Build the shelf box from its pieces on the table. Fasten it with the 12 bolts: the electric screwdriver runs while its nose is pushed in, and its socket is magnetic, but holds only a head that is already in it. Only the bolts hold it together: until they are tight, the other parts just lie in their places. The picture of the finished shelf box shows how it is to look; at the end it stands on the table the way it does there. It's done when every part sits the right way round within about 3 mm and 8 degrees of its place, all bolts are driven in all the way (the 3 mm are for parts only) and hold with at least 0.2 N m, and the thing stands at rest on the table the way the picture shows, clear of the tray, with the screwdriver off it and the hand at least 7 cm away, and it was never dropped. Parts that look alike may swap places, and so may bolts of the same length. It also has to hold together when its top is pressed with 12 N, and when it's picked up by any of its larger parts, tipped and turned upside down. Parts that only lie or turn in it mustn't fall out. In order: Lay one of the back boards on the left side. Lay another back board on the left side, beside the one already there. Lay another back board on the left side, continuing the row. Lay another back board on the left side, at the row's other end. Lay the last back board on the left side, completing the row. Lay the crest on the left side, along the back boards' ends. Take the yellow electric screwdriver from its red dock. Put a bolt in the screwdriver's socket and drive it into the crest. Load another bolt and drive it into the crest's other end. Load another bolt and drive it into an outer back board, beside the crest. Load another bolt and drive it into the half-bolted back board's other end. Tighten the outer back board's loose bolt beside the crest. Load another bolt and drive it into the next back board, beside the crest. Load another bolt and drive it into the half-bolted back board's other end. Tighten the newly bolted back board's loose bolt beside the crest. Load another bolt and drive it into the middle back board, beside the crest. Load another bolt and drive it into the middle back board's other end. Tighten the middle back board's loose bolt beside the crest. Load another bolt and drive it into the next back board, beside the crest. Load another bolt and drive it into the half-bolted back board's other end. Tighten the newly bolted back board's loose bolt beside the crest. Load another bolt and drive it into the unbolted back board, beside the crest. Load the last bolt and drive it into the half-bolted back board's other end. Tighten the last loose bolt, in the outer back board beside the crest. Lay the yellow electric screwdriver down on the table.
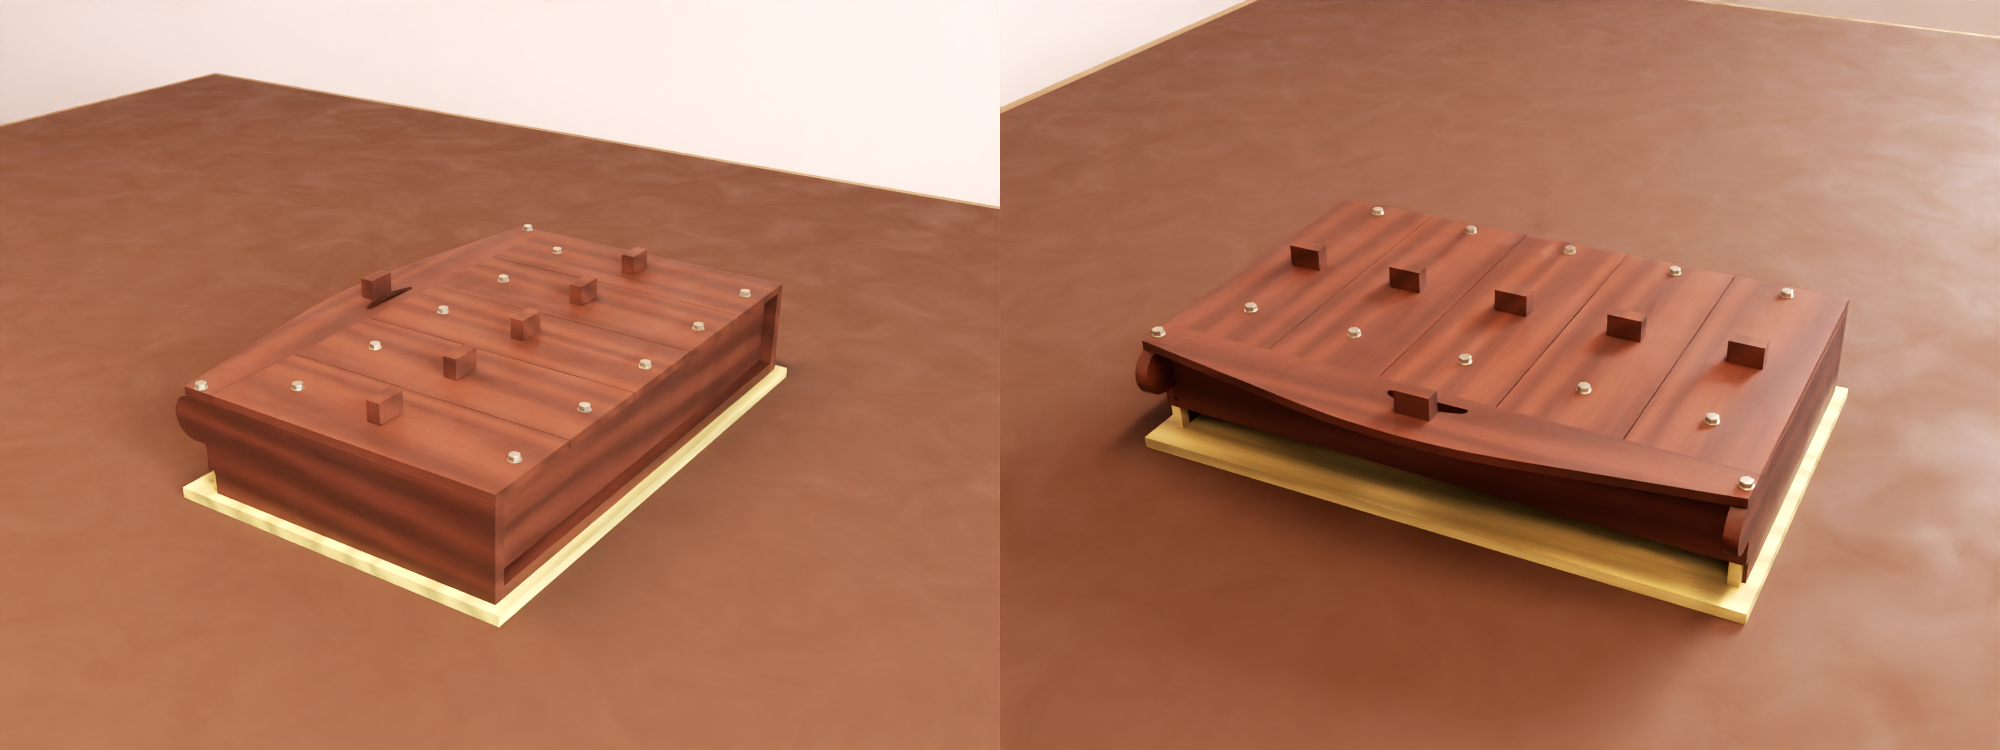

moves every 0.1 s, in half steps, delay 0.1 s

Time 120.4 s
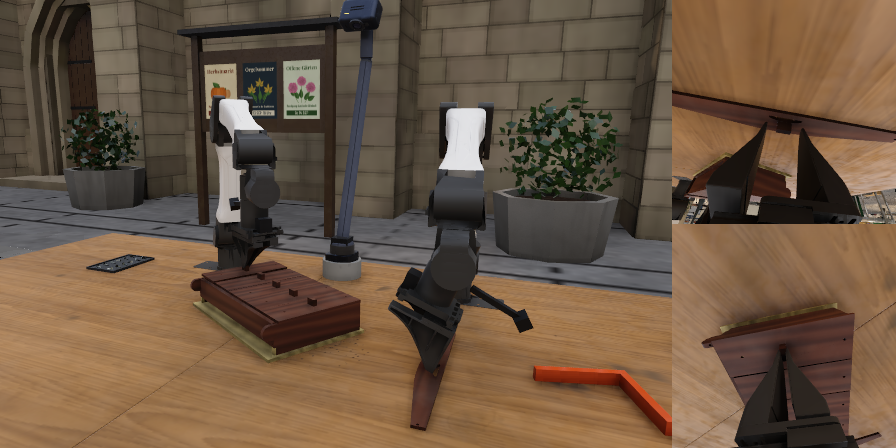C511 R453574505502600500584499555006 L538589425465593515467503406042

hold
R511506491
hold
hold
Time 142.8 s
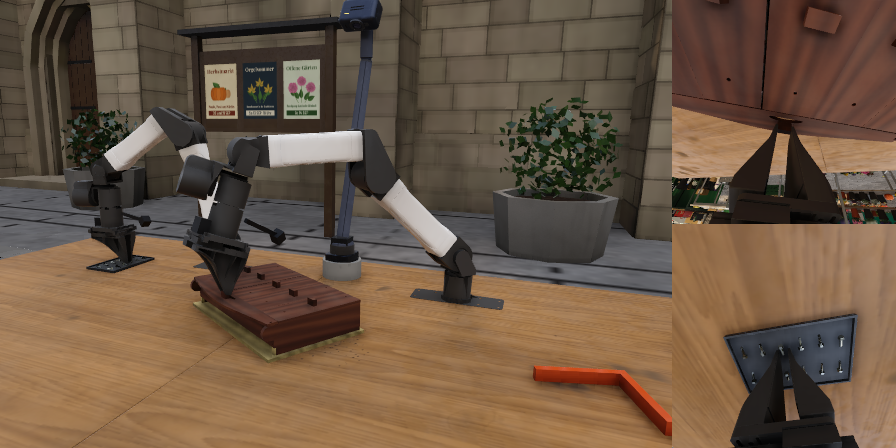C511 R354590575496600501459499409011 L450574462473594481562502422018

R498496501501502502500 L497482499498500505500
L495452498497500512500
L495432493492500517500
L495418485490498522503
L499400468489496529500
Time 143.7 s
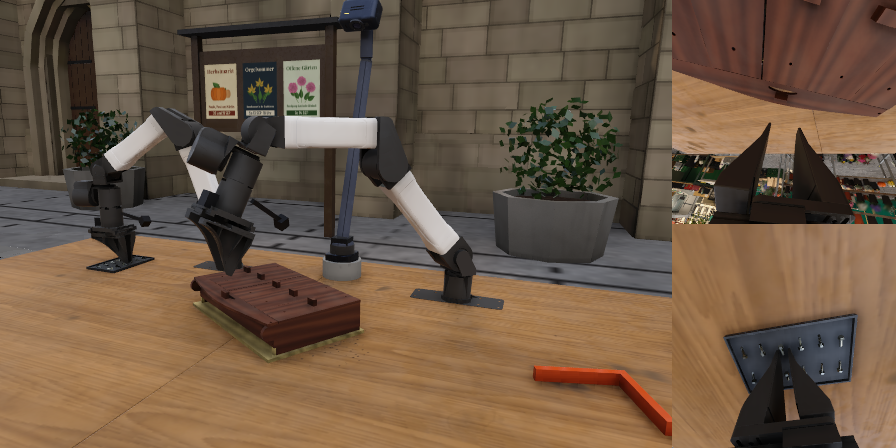C511 R354590575496600501459499409011 L452562457463589475565506424033

L580442358483472527503
L587444364483472525500
R498498501 L591442373481474526505
L596442381479474527500
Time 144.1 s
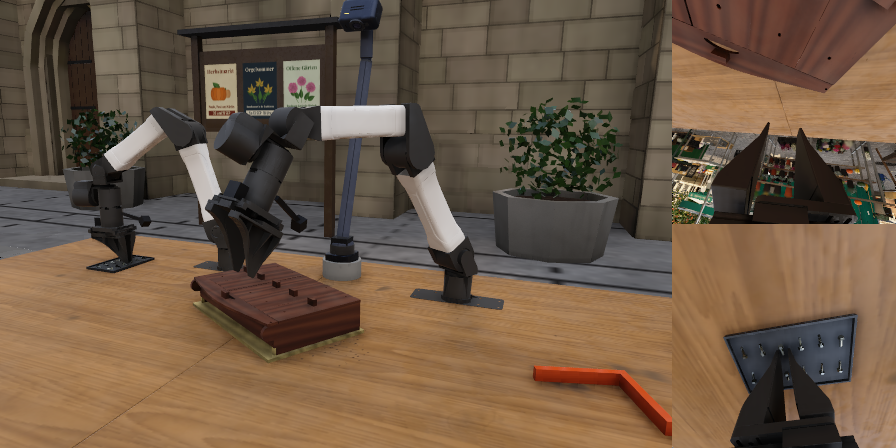C511 R354590575496600501459499409011 L465558437462585464576507435038

L601444388478474525500
L609448395477474523500
L612450401475474522500
L618454411474474520500
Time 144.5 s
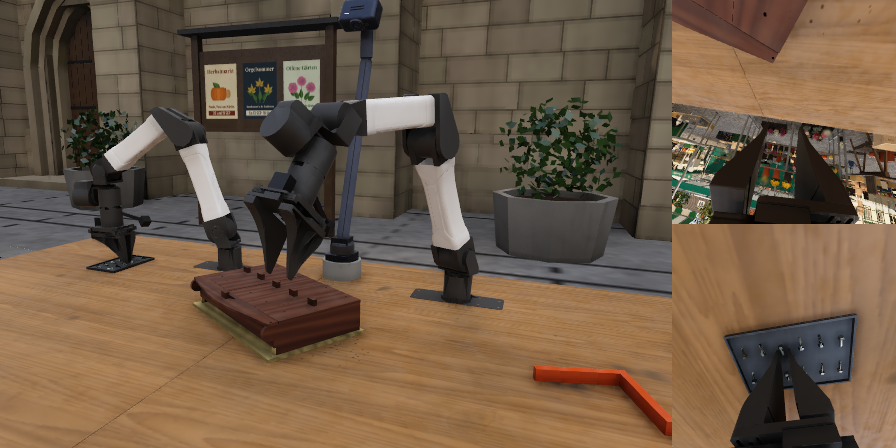C511 R354590575496600501459499409011 L481553421462579452585509447038

L624456419473474518503
L629456426473472518500
L632458433472472517500
L636460441472472515500
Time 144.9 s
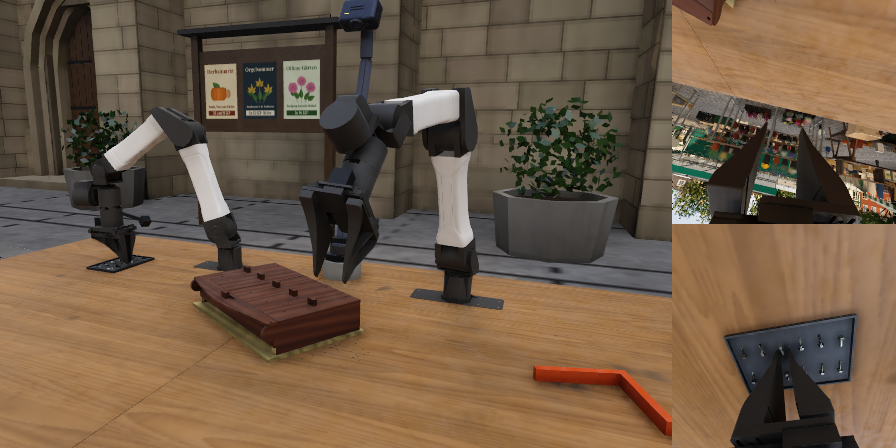C511 R354590575496600501459499409011 L501551410466573441591510460041

L638466450471472513503
L637470459470474511500
L639472468469474509500
L638472476469474509500
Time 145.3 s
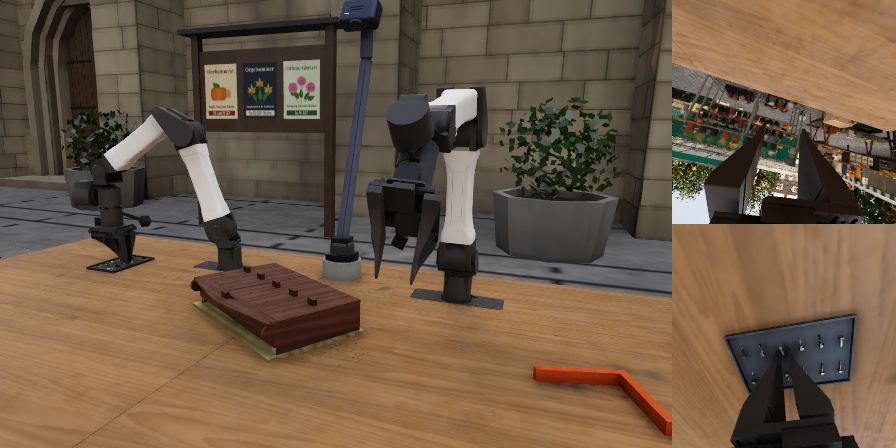C511 R354590575496600501459499409011 L522549404475566429596510475044

L639472483468474507500
L636474493469472505500
L636476501469472503504
L633480509470472500500
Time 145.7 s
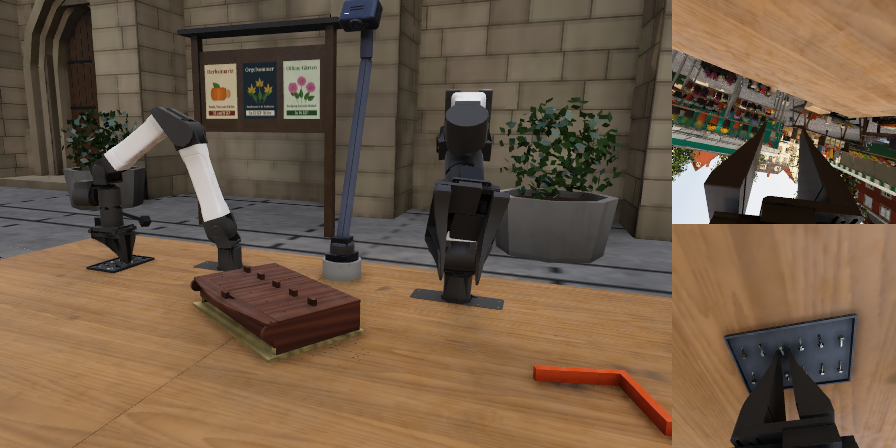C511 R354590575496600501459499409011 L543549403486558420599510490044

L632484516470472500500
L629488524469472498500
L627490530471472498500
L621492537470472496500
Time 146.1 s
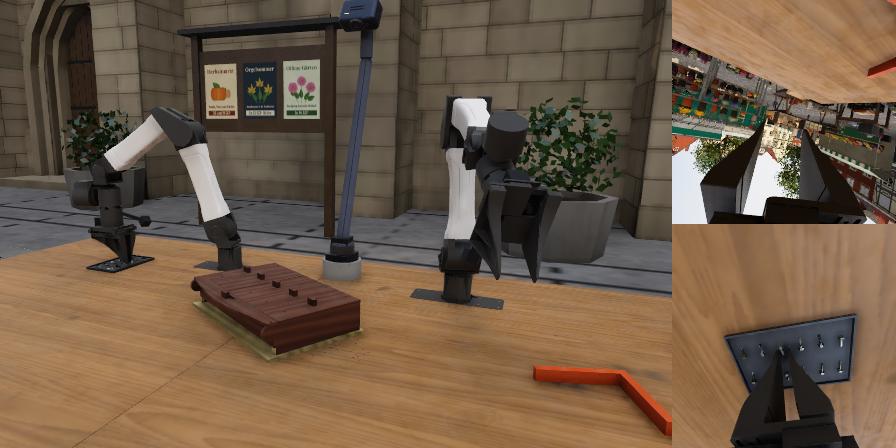C511 R354590575496600501459499409011 L563549406500549413599510505048

L618494540471472493503
L612496547470472491500
L608500553472472491500
L606502558471472489500
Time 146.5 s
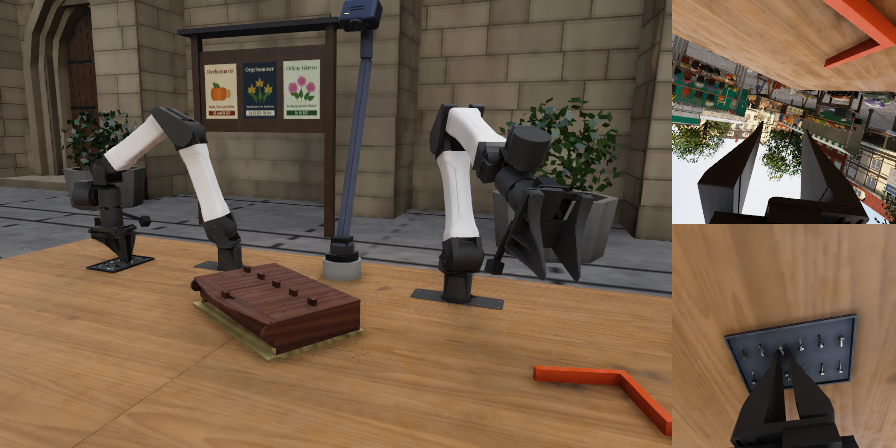C511 R354590575496600501459499409011 L581551414516540410597509521051

L603500562470472487500
L605496559469470485500
L607492554469468483505
L615486543467466480500
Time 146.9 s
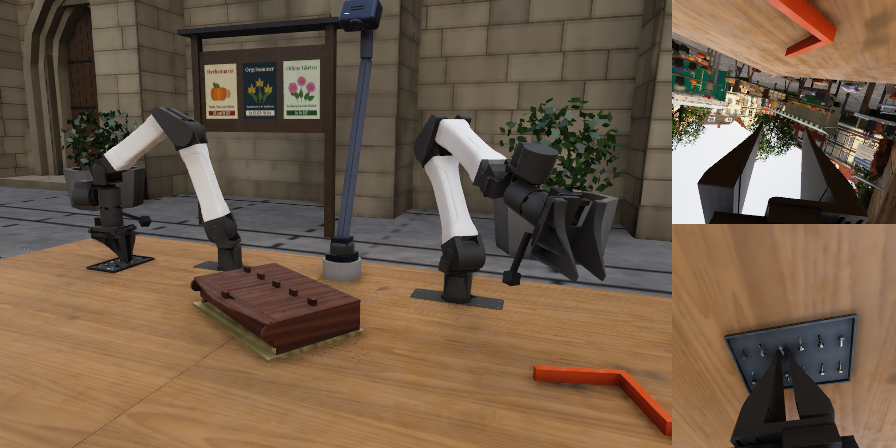C511 R354590575496600501459499409011 L597554424533531411593507536052

L628484538469464479500
L635478539470460476497
L642476545471458473500
L640478556473458473500
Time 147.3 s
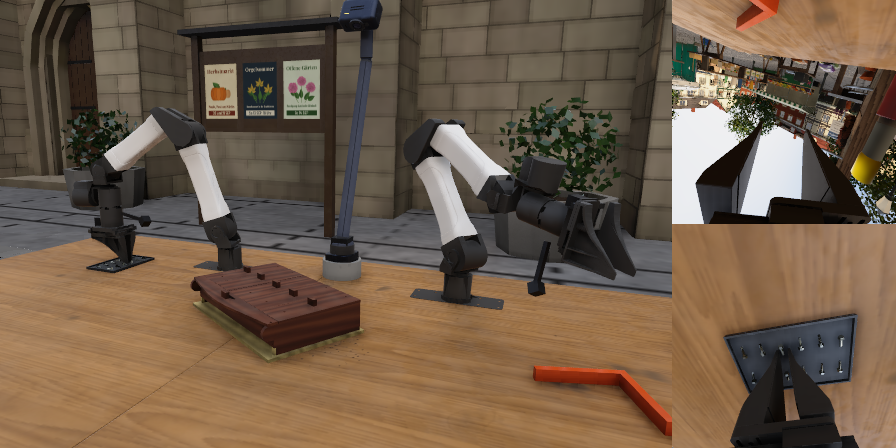C511 R354590575496600501459499409011 L615554431552518417584506554053

L637480569476458471500
L628482577479458472500
L618480575483462472500
L605472555487470475500
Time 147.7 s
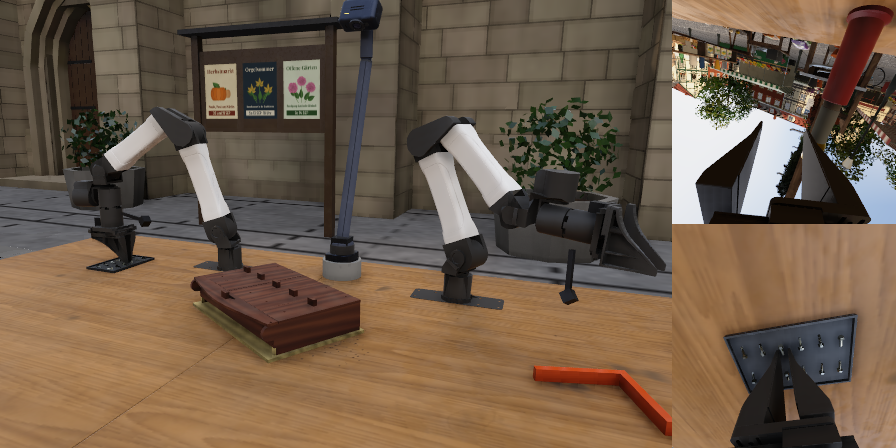C511 R354590575496600501459499409011 L635555441571506430570504571053

L593464529488478477500
L581466500492488482500
L574466474494496485500
L568462461494500487500
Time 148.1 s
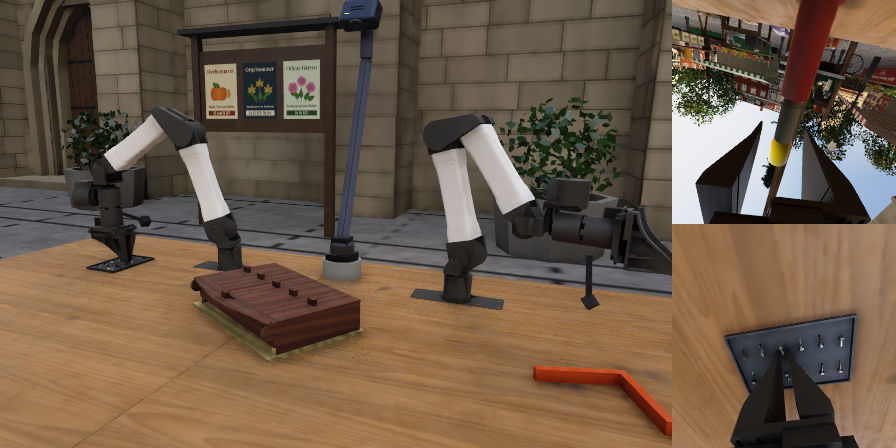C511 R354590575496600501459499409011 L648556447579502439561502579053

L559468461
L545478469
L534486478
L525488487499500494500
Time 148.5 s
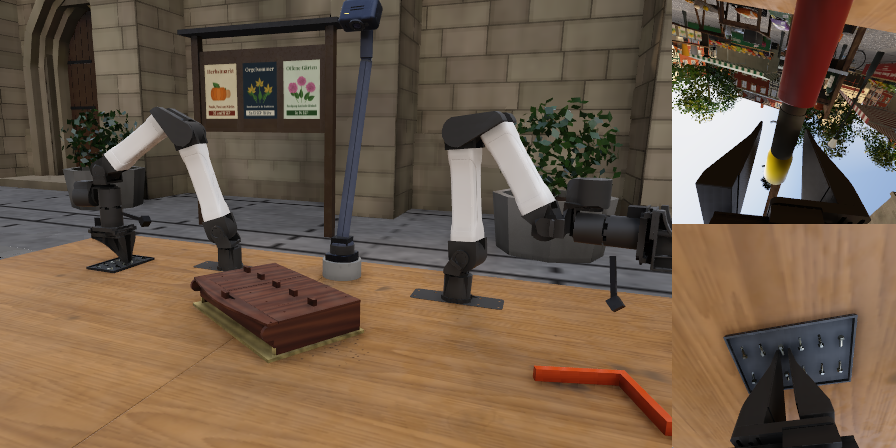C511 R354590575496600501459499409011 L655554442579499439561502579053

hold
hold
hold
hold
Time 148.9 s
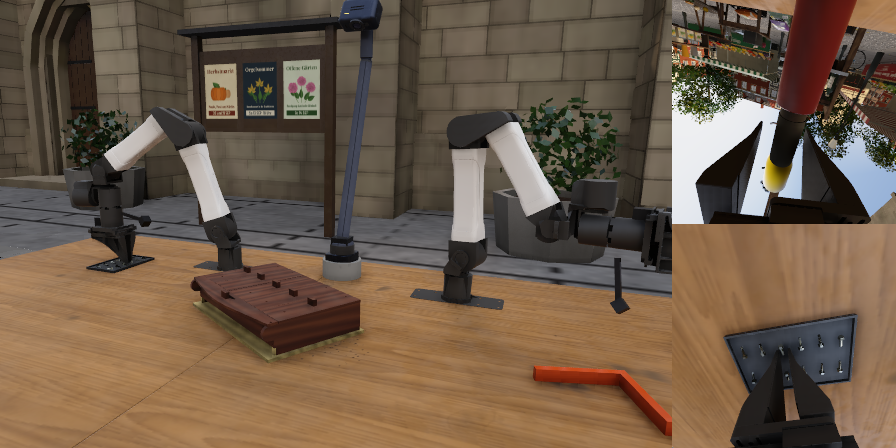C511 R354590575496600501459499409011 L656554441579499439561502579053

hold
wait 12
R498498501501500502497
hold
R498498501501500502497
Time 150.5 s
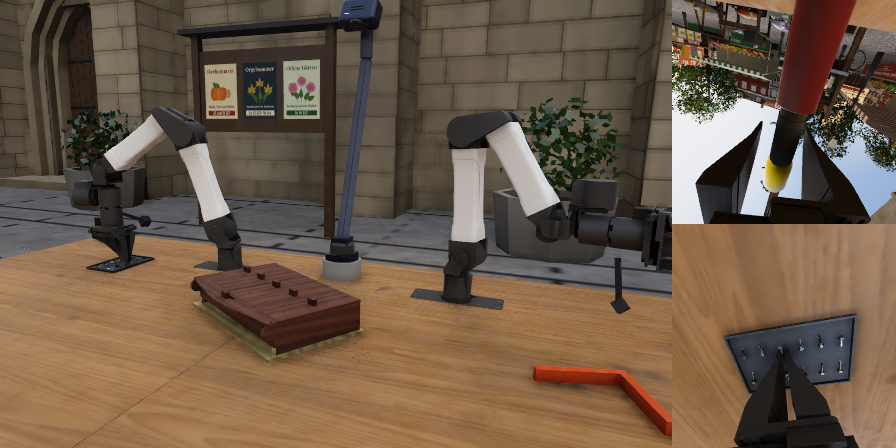C511 R354590575496600501459499409007 L656554441579499439561501579053

hold
hold
hold
hold
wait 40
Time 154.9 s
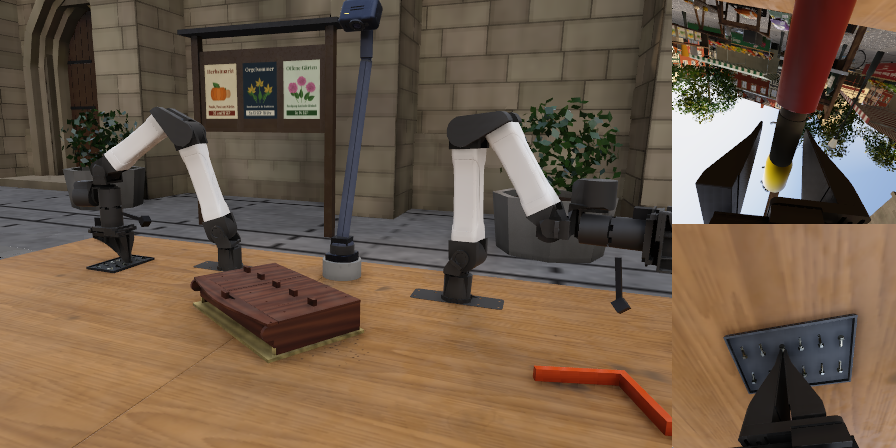C511 R354590575496600501459499409002 L656554441580499439561501580053

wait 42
L509486496499500494460
L509486496499500494460
L509486496499502494460
L507488495498502496471
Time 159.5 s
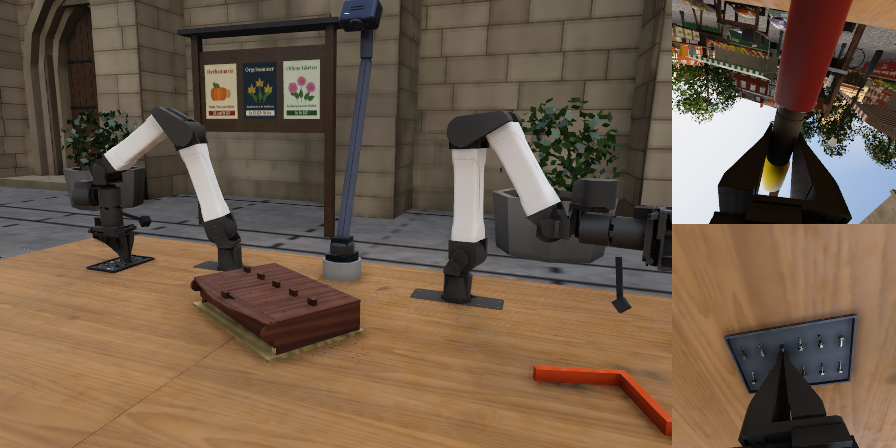C511 R354590575496600501459499409002 L657554441580499440560501580029

R496496502 L508486494498502495500
R494486501501500506500 L508476494497502493500
R489476500500500511500 L508464492493502490500
R483464490502494519500 L508442492492502486500
R477452477501488528500 L507420490490502482500
R472440456499480538500 L506410489491502484500
R469436430500470544500 L504400489492502486500
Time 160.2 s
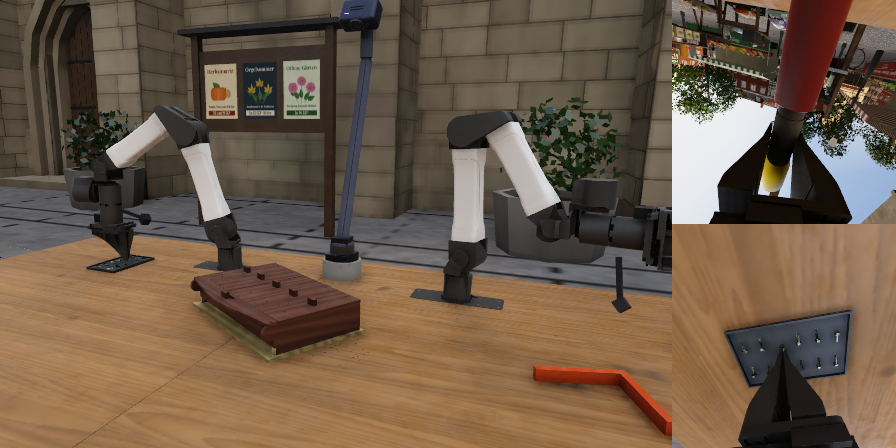C511 R353587574491600501460498408002 L657554441580499440560501580029

R477436397495456548500 L503384492492500486500
R483436372494446551500 L503368497492498486500
R495436354491440554500 L503350497
R505434347487438556500 L502336499491498484500
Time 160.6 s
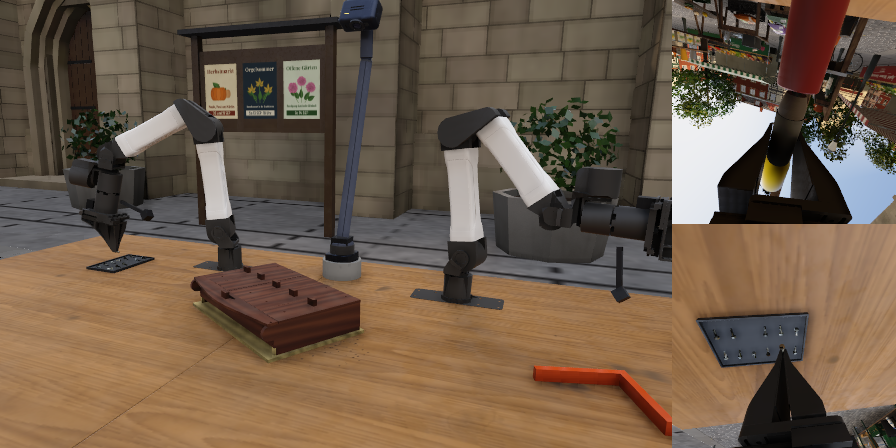C511 R351578560472596497479491403002 L656548441580502439561501580029

R518434348485436555500 L498322501
R529434352482436554500 L493314499488500483500
R544436356481436552500 L482312488484506483500
R557438361479436551500 L466318473479516483500
